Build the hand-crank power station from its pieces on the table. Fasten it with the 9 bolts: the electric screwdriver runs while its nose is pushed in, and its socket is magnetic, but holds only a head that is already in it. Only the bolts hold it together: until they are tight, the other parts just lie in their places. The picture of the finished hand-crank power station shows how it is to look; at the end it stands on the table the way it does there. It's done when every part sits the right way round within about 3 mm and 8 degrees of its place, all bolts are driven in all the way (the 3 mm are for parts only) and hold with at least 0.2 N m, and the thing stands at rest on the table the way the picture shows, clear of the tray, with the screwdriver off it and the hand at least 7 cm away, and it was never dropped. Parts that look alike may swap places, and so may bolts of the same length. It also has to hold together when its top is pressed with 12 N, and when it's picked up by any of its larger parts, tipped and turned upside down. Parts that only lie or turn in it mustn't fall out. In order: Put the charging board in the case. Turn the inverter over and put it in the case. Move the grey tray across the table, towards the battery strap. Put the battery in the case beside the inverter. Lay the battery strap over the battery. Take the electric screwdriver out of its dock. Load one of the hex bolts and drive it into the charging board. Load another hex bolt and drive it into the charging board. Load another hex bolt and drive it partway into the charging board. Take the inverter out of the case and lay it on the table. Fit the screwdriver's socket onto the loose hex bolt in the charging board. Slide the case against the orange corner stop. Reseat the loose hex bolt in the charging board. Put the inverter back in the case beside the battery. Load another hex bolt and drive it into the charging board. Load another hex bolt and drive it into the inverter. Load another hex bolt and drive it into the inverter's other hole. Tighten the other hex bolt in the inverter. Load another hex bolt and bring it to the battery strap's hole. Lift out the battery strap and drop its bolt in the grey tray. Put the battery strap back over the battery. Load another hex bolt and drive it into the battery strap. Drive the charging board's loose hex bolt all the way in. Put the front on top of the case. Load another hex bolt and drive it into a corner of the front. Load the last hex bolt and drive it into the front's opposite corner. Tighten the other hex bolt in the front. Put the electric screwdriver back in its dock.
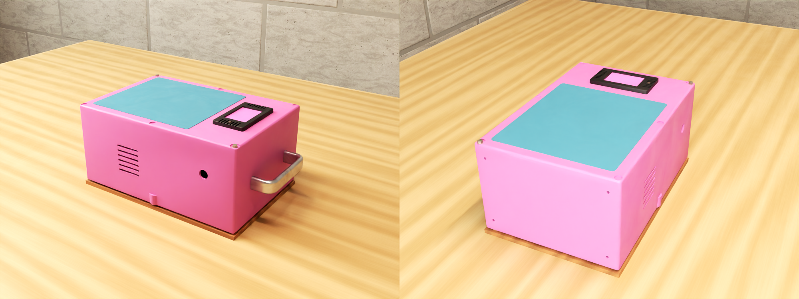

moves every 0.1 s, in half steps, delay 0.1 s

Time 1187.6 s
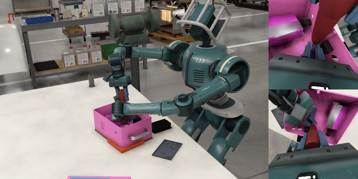C522 R478661614514598486414519548034e479616696 L482687612518565574598484491016e548646565

L502500500500506500500
hold
hold
L500500500500498500484
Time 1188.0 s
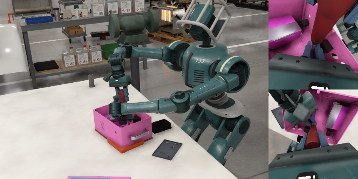C522 R478661614514598486414519548034e479616696 L482687612522565573598484486016e545645570

L500500498
hold
hold
hold
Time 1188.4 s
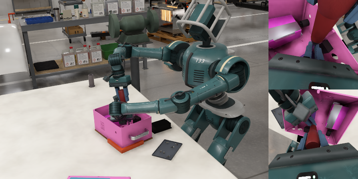C522 R478661614514598486414519548034e479616696 L482687612521565573598483486011e545645569

L498502498498490502500
L498502498496476504500
L498502498494468504500
L498502498494466504500
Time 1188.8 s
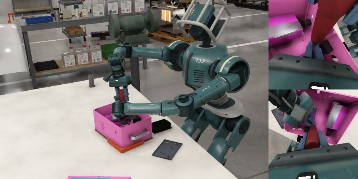C522 R478661614513598486414519548034e479616696 L482687612512567574599485498011e548646564

L498502500496466504500
L498502500496466504500
L498502500498468506500e536500457
L498500500500470506500
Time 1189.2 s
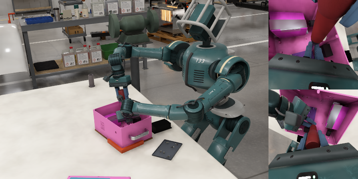C522 R478661614514598486414519548034e479616696 L482687612492569572597488522011e557649552

L498500500500480506500
L500500500500492504514
L500500500500500502506
hold
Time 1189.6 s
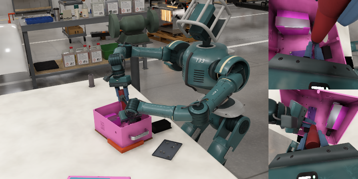C522 R478661614513598486414519548034e479615697 L482687612482569570594491534014e562648547

hold
hold
L500500500500508498500
L500500500500518494500
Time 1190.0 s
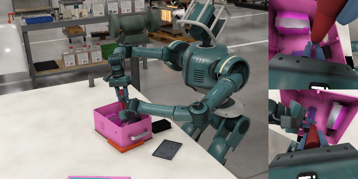C522 R478661614514598486414519548034e479616697 L482687612482569570594491533017e562648547

L500498502502528494500
L502500500502532496500
L502500500504534496500
L502500500504534496500
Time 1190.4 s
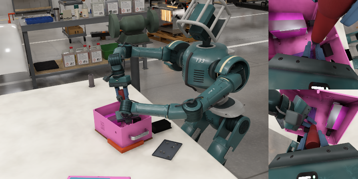C522 R478661614514598486414519548034e479616697 L482687612499568573598487513017e556648553

L502500502504534496500
L502500500504532496500
L502500500504524496500
L502500500
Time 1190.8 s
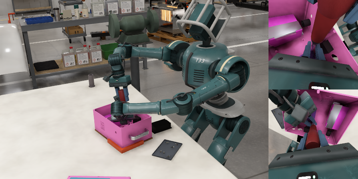C522 R478661614514598486414519548034e479616697 L482687612519565573598484489017e547645566

hold
hold
hold
L500500500500500500483
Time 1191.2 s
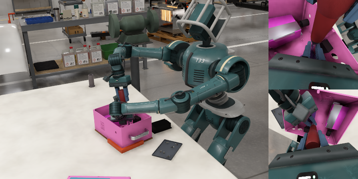C522 R478661614514598486414519548034e479616697 L482687612521565573598484486017e545644569

hold
hold
hold
L500500500498496500500
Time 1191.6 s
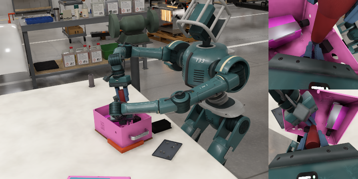C522 R478661614514598486414519548034e479616697 L482687612521565573598483487010e545644569

L498500500496484502500
L498500500496472504500
L498500500496466506500
L498500500496466504500
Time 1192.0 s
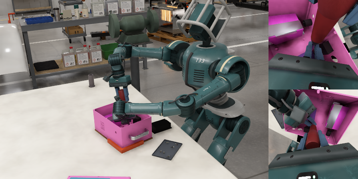C522 R478661614514598486414519548034e479616697 L482687612510567573599485501011e549646562

L498500500496466504500
L498500498496468504500
L498500498500470506500
L498500498502474508500
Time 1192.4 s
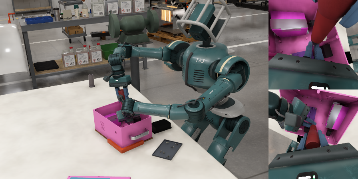C522 R478661614514598486414519548034e479616697 L482687612490570571596489525011e558648551

hold
L500500500500496502514
L500500500500500502506
hold
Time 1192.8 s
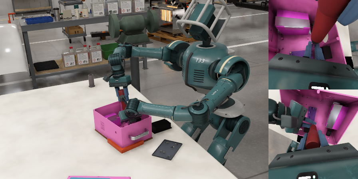C522 R478661614514598486414519548034e479616697 L482687612482569570594490534017e562649547

hold
L500500500500504500500
L500500498498514496500
L500500498500524494500
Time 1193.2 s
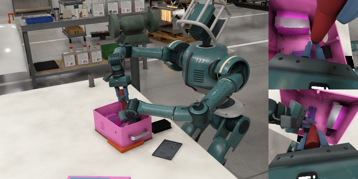C522 R478661614514598486414519548034e479616697 L482688612483569570594491532016e562649547

L502498500502530494500
L502500500504534494500
L502500502504534496500
L502500502504534496500
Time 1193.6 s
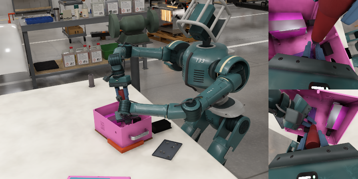C522 R478661614514598486414519548034e479616697 L482687612502568573599486510016e555648555

L500500500504534496500
L500500500504530496500
hold
hold
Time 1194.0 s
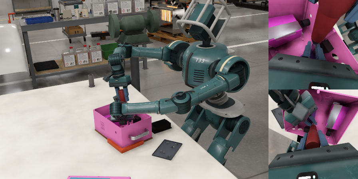C522 R478661614514598486414519548034e479616697 L482687612521565573598484487016e546645568

L500500500500500500500
hold
L500500502500500500484
hold
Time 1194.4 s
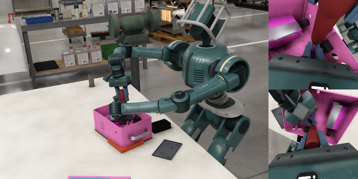C522 R478661614514598486414519548034e479616697 L482687612521565573598484486015e545644570

hold
hold
L498502498498496500500
L498502498498484502500
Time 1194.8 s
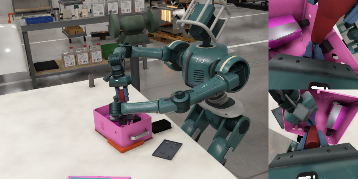C522 R478661614514598486414519548034e479616697 L482687612521565573598483487010e545644570

L498502500496472504500
L498502500494466506500
L498502500494464504500
L498502500496466504500
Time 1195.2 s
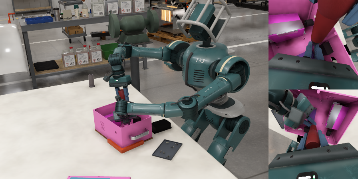C522 R478661614513598486414519548034e479616696 L482687612505568573599486507011e551647559

L498502500498466504500
L498500500498468506500
L498500500500474506500
hold
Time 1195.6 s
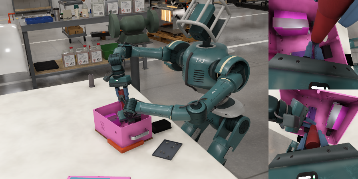C522 R478661614513598486414519548034e479616697 L482688612485570570595490531011e560648549

L498500500502496504514
L500500500500500502506
hold
L500498500
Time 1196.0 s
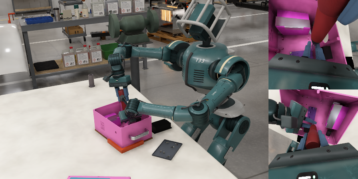C522 R478661614514598486414519548034e479616697 L481688612481569570594491534017e562649547

hold
hold
hold
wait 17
L500500500502510500500
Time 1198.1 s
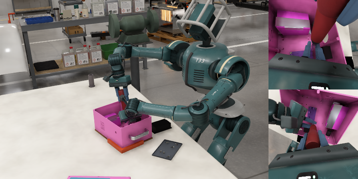C522 R478661614514598486414519548034e479616697 L481687612482569570594491534016e562649547

L502500500504524498500
L502500502504532496500
L502500502504534494500
L502500500504534494500
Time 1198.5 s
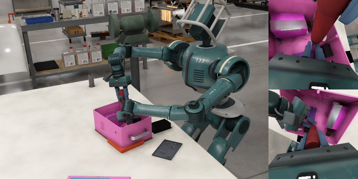C522 R478661614514598486414519548034e479616697 L482687612495567574598489517016e558649552

L502500500506534496500
L502500500506532496500
L502500500504532496500
L502500500502524498500
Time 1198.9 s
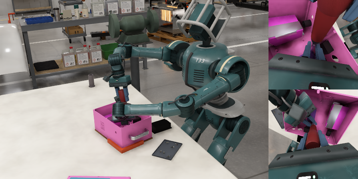C522 R478661614514598486414519548034e479616697 L482687612516564575599485492016e549647563

L502500502
hold
L500500498
hold
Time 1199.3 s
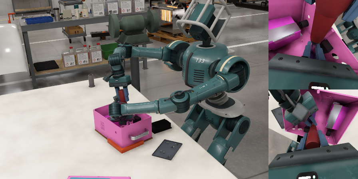C522 R478661614514598486414519548034e479616697 L482687613522563574598485484016e545644570

L500500500500500500484
L500500500
hold
hold
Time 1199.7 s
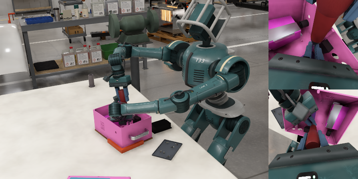C522 R478661614513598486414519548034e479616697 L482687613522563574597484484011e545644571

L500500500500500500500
L500500500498490502500
L498502500496478506500
L498500498496470506500
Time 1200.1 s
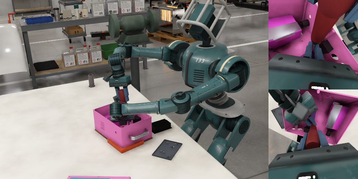C522 R478661614514598486414519548034e479616697 L482687613518564574598484490011e546645569

L498500498496466506500
L498500498496466506500
L498500498496466506500
L498500500498468506500e538502455
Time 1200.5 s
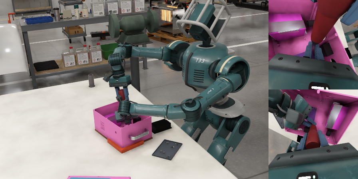C522 R478661614513598486414519548034e479616696 L482687612498568574598487514011e555648555

L498500500500470508500
L498498500502482508500
L498498500502492506514
L500498500500500504506
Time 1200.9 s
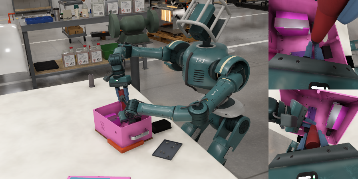C522 R478661614513598486414518548034e479615697 L481687612483567572594490531011e561649548

hold
L500500498500508498500
L500502498500518494500
L502500502502528494500
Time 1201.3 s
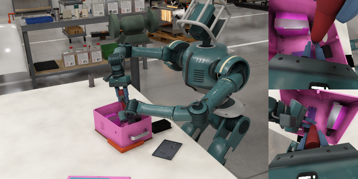C522 R478661614514598486414519548034e479616697 L481687612486568572596490528017e561649548

L502500502502532496500
L502500500504534496500
L502500500504534496500
L502500500504534496500
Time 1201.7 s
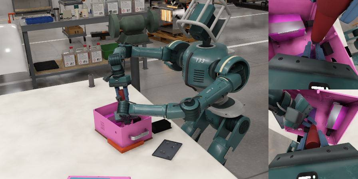C522 R478661614514598486414519548034e479616697 L482687612505566575599487504017e554647556

L502500500504534496500
L502500502504524496500
L502500502
hold
